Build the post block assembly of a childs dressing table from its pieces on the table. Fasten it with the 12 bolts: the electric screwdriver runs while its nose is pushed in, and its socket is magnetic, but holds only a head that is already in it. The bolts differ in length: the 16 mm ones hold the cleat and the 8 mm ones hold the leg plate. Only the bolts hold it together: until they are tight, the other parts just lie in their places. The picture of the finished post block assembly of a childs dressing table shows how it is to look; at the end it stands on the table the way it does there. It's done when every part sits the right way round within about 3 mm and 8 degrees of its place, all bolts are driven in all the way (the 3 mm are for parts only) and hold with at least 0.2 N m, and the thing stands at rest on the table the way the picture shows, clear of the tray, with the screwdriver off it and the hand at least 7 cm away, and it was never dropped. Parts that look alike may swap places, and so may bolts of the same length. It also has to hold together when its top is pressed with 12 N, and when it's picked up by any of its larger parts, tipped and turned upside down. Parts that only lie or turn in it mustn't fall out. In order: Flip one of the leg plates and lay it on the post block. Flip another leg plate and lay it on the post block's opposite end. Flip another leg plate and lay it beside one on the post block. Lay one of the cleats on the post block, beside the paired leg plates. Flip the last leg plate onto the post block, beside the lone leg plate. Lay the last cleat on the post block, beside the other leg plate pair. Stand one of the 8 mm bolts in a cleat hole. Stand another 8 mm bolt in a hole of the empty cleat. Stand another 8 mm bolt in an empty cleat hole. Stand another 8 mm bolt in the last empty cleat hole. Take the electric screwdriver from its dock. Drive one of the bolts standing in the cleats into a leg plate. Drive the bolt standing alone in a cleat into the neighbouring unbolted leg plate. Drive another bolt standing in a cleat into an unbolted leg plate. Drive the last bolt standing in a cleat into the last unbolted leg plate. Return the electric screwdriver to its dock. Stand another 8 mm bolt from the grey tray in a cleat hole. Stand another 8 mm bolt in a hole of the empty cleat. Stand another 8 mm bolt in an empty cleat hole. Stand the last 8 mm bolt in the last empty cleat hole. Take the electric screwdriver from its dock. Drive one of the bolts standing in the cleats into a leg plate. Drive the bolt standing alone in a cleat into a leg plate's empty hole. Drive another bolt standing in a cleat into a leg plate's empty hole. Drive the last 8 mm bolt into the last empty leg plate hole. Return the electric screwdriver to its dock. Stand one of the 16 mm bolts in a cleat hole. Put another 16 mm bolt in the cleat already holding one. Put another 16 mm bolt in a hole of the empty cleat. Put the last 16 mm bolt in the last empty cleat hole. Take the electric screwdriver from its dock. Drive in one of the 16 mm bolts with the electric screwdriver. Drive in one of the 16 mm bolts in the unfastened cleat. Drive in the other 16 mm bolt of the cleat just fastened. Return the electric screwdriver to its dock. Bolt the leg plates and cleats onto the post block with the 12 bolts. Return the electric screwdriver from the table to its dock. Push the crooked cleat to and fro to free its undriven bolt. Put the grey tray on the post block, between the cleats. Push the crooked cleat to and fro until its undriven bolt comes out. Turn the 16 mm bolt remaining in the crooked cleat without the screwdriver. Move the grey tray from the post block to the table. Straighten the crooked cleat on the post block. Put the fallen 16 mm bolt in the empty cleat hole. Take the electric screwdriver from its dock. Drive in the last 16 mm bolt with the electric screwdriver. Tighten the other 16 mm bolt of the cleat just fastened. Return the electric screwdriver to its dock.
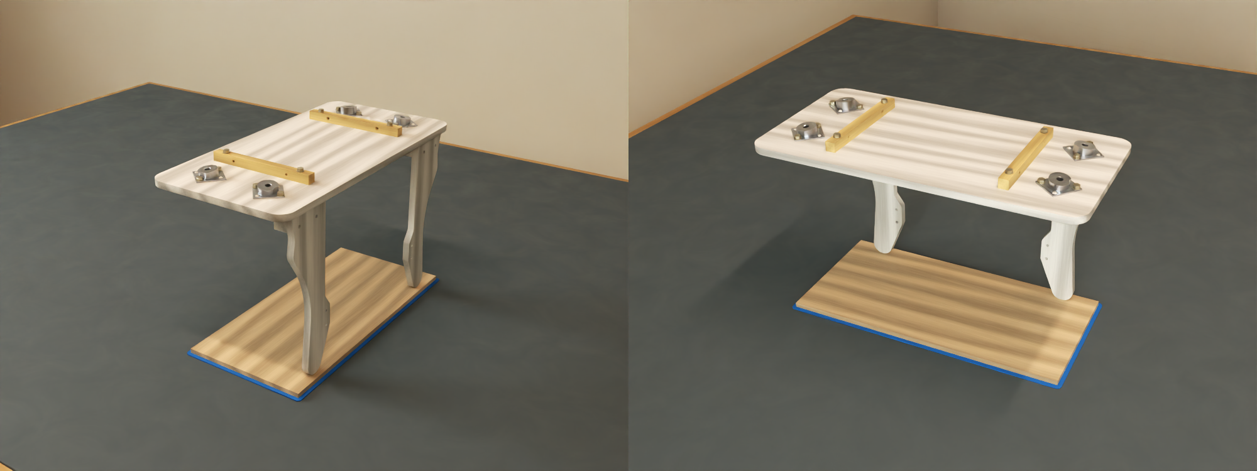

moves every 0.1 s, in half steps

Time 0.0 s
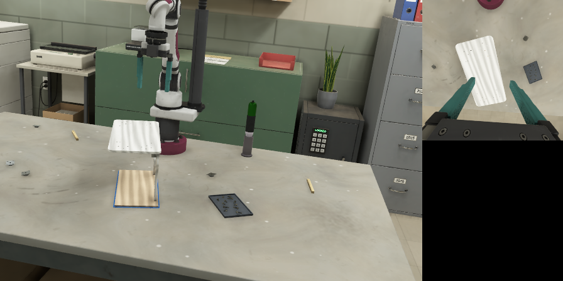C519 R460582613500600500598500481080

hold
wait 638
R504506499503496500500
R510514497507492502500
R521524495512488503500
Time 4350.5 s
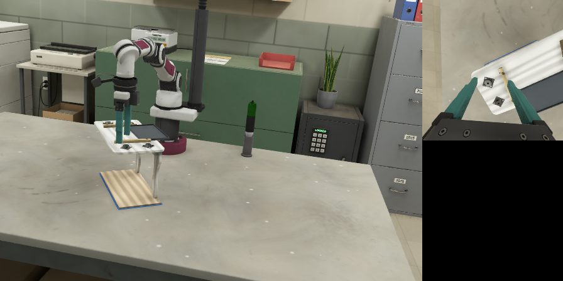C519 R444612574499600501511499599069

R500502500500612500500
R504500509500602500500
R515500536500568500500
R525498564500538500500
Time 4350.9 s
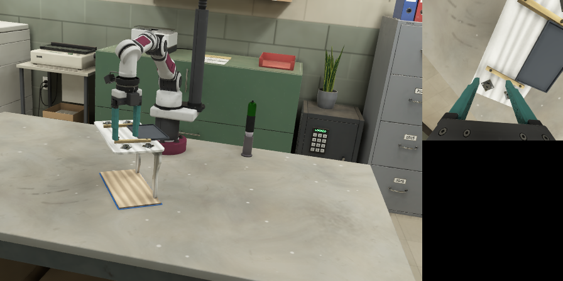C519 R445613577500600501571500570060

R532498581500524500500
R534498587502522499500
R534500587502522499500
R535500584503522500500
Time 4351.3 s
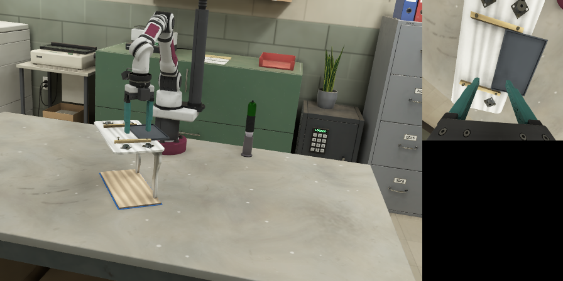C519 R452613597500600499583501555060

R534498582503522500500
R530498577503520498500
R520500550503512498500
R507502520
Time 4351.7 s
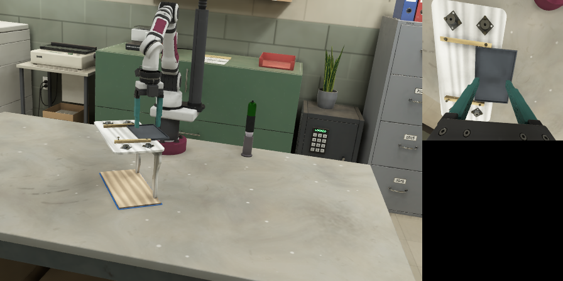C519 R457613609500600499589500545060

R500510503503500500500
R500518500
R502518499
R502514499
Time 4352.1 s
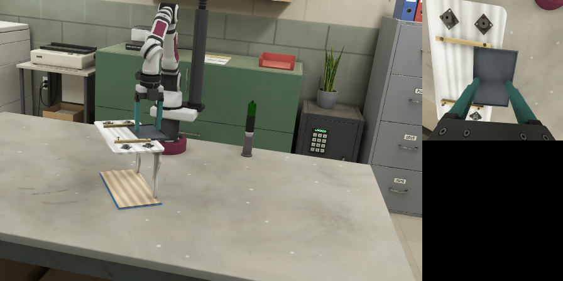C519 R457616610500600501589500545060

R500512500
R500510500
hold
hold
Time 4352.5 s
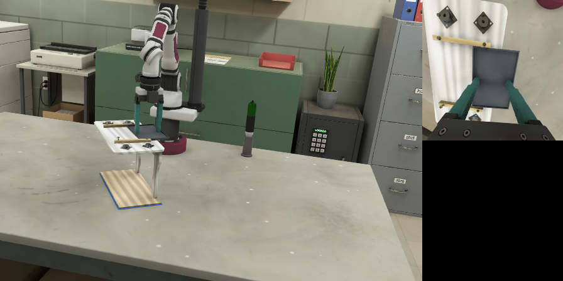C519 R457617610500600501589500545060

hold
hold
hold
hold
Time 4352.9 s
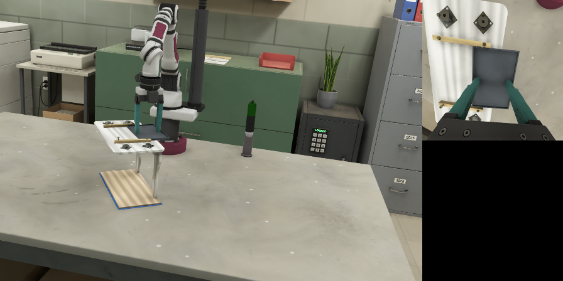C519 R457617610500600501589500545060

hold
hold
hold
hold
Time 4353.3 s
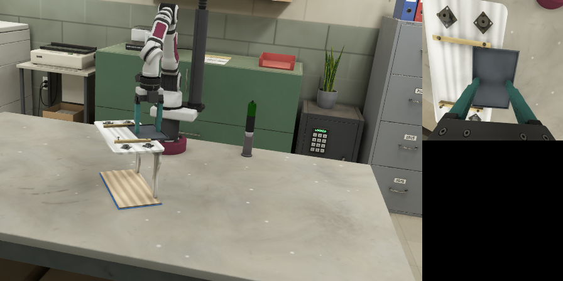C519 R457617610500600501589500545060

hold
hold
R500500503500500500520
hold
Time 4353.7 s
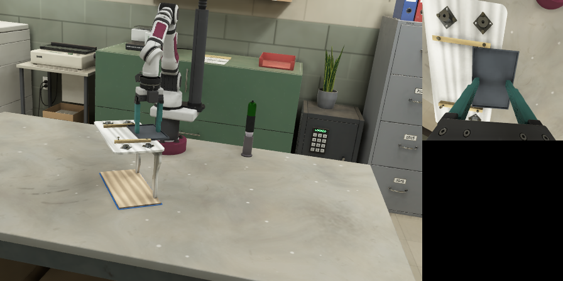C519 R457617610500600500589500545060

hold
hold
hold
hold
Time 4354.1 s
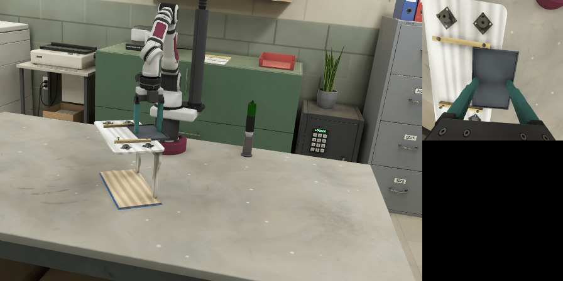C519 R457617610500600500589500545068

hold
hold
hold
hold
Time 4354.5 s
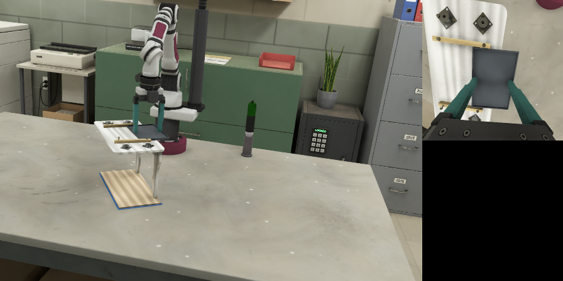C519 R457617610500600500589500545070

hold
hold
hold
hold
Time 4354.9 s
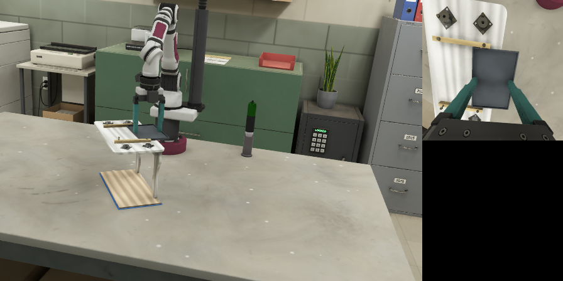C519 R457617610500600501589500545070

hold
hold
hold
hold
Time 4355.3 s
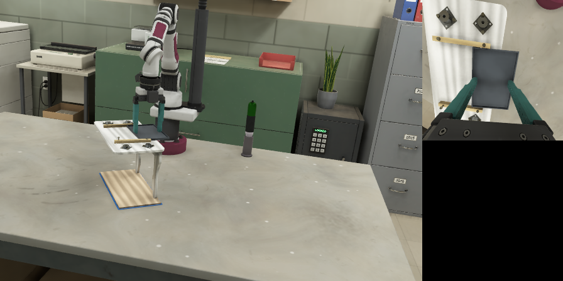C519 R457617610500600501589500545070

hold
hold
hold
hold
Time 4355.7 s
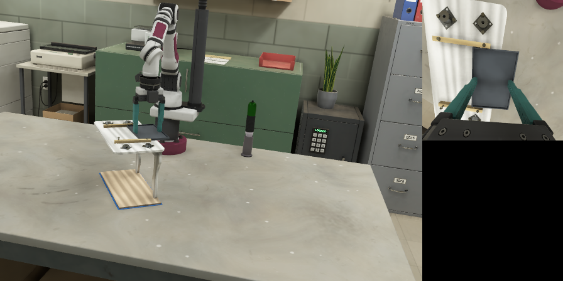C519 R457617610500600501589500545070

hold
hold
hold
hold
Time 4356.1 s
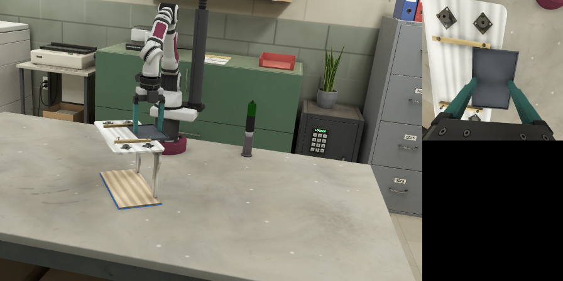C519 R457617610500600501589500545070

hold
hold
hold
hold
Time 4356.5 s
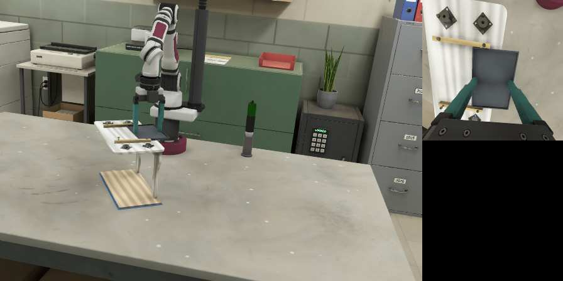C519 R457617610500600501589500545070

hold
hold
hold
hold
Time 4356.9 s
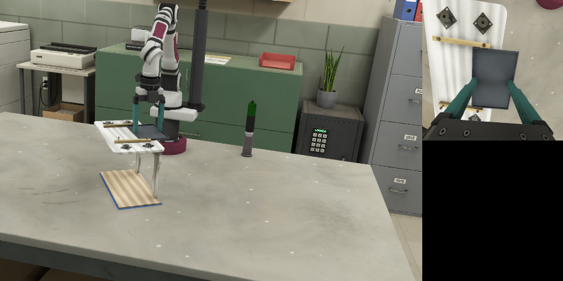C519 R457617610500600501589500545070

hold
hold
hold
hold
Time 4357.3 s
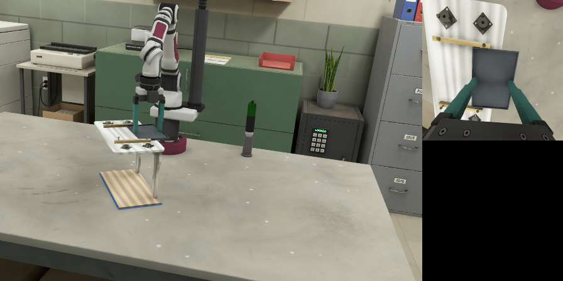C519 R457617610500600501589500545070

hold
hold
hold
hold
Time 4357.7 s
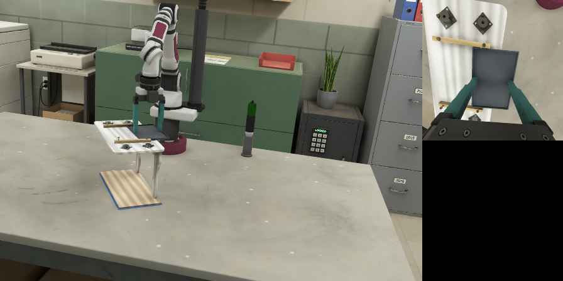C519 R457617610500600501589500545070

hold
hold
hold
hold
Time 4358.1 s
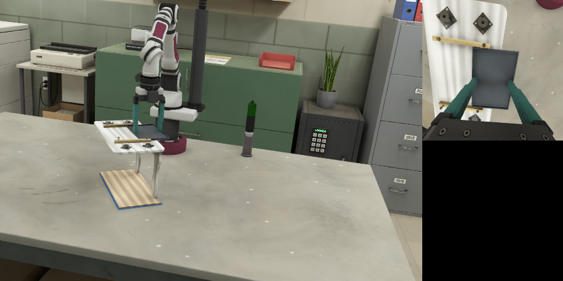C519 R457617610500600501589500545070

hold
hold
hold
hold
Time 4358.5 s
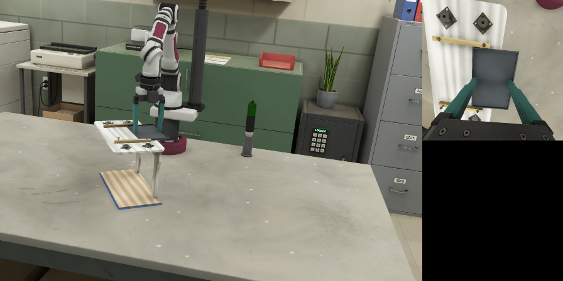C519 R457617610500600501589500545070

hold
hold
hold
hold
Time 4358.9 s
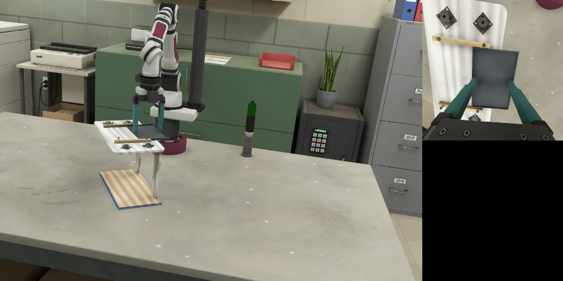C519 R457617610500600501589500545070

hold
hold
hold
hold
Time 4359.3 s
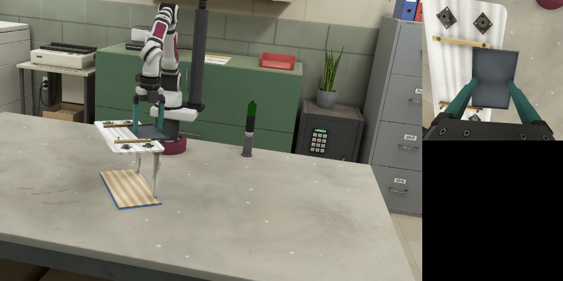C519 R457617610500600501589500545070

hold
hold
R499500498500498500500
R498500497500494500500
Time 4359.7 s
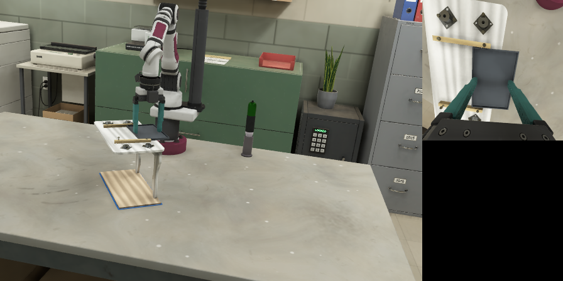C519 R457617610500600501589500546070

R496500495500490500500
R496500498500490500500
R494500499500490500500
R496500501500492500500
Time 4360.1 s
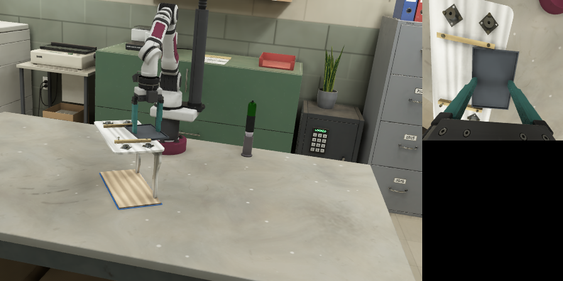C519 R456617610500600501586500551070

R496500501500492500500
hold
hold
hold
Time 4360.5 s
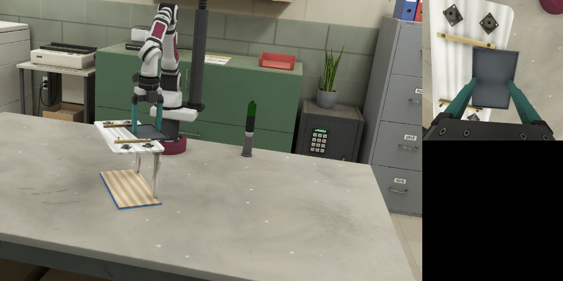C519 R456617610500600501586500551070

hold
hold
hold
hold
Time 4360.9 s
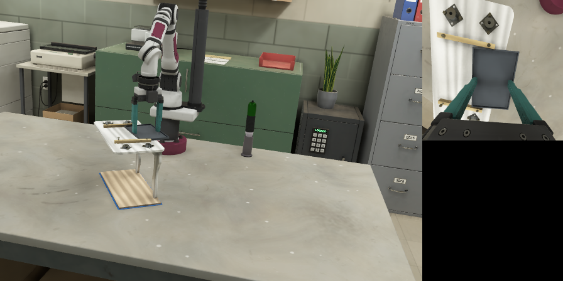C519 R456617610500600500586500551070

hold
hold
hold
hold
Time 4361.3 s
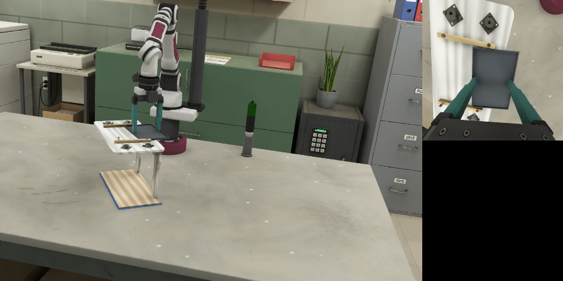C519 R456617610500600500586500551070

hold
R497500500500492500490
hold
hold
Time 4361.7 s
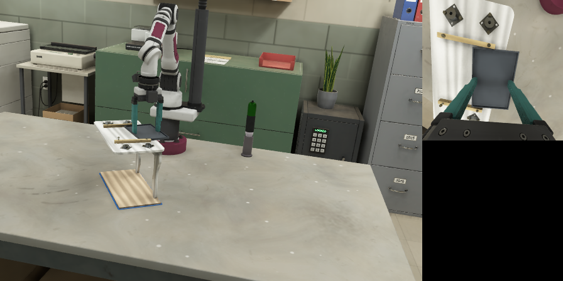C519 R456617610500600500586500551070

hold
hold
hold
R500498500500500500500
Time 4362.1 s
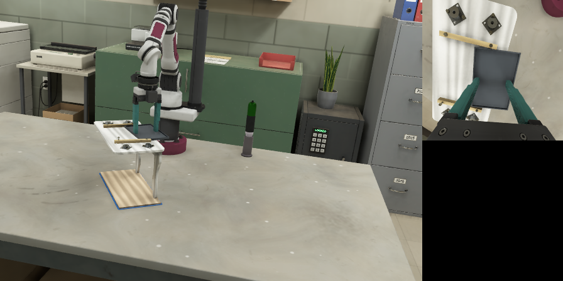C519 R456617610500600500584500554060

R500490500
R500482500
R500478500
R500480500500490500500
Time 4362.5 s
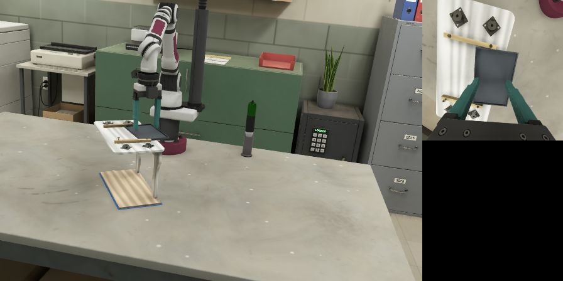C519 R456614610500600500584500554060

R500488500500450500500
R500496500500410500460
R500500500500390500460
R500500500500388500460
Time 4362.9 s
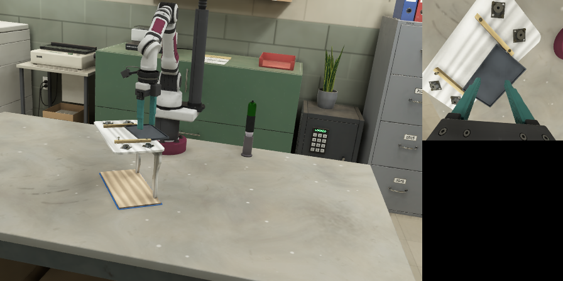C519 R456613610500600501545499589055

R500500500500388500460
R495500494498396501460
R484500465498424501500
R472498436500454500500
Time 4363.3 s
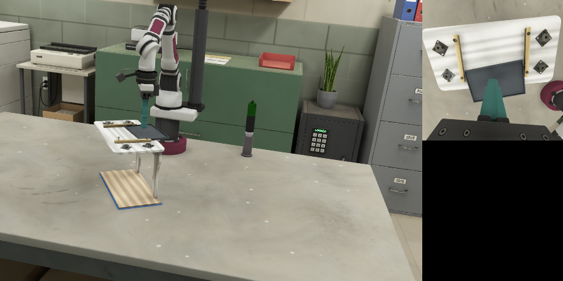C519 R455613606499600501476499597000

R467500422500470500500
R465502419498472501500
R464500417498472501500
R464498417497474500500
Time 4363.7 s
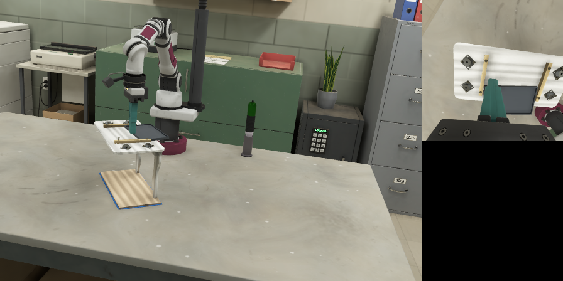C519 R447612588499600502453498588000

R462500416497474500500
R466502423497476500500
R478502454498486501500
R490504483497494502500
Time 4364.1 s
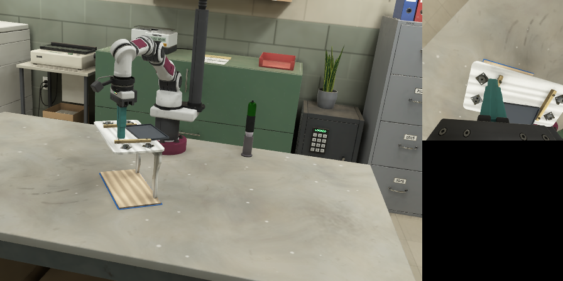C519 R442612576499600502441498581000

R499510496
R502516499
R500516500
R500514500
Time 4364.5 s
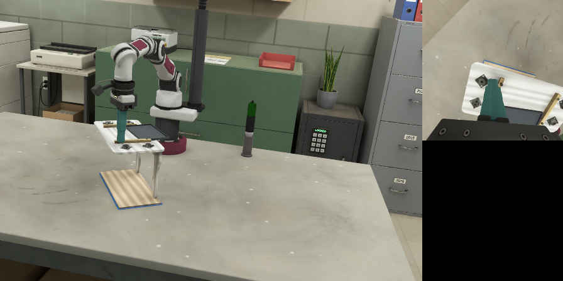C519 R442616576499600501441499581000

R500512500
R500508500
hold
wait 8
R500500500500500500528
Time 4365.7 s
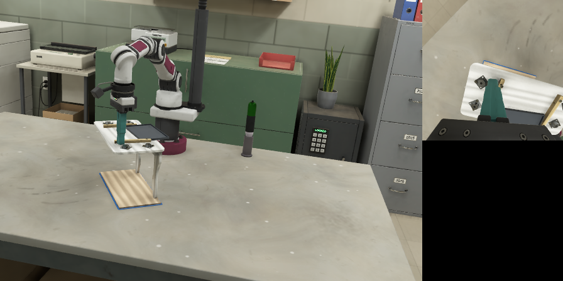C519 R442617576499600501441499581000

hold
hold
hold
hold
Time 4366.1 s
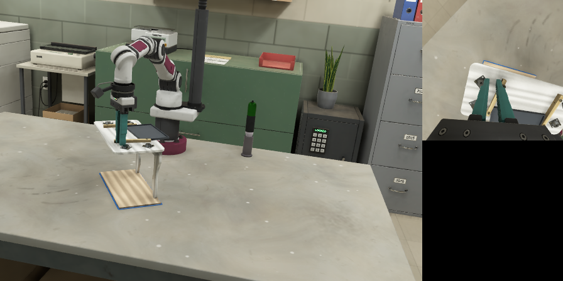C519 R442617576499600501442499581014

hold
hold
R499502498500498500500
hold
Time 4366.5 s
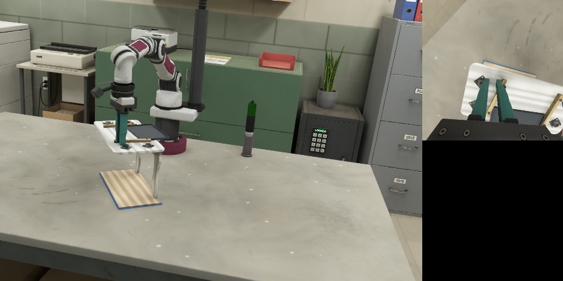C519 R442617576499600501442499582016

hold
hold
hold
hold
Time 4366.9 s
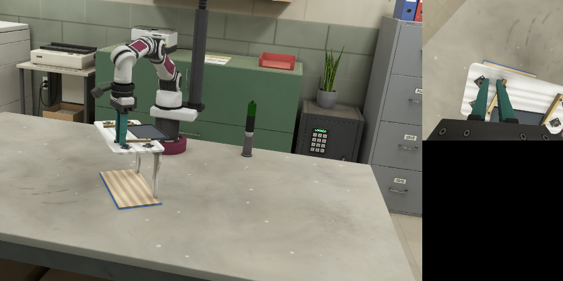C519 R442617576499600501442499582016

hold
hold
hold
hold
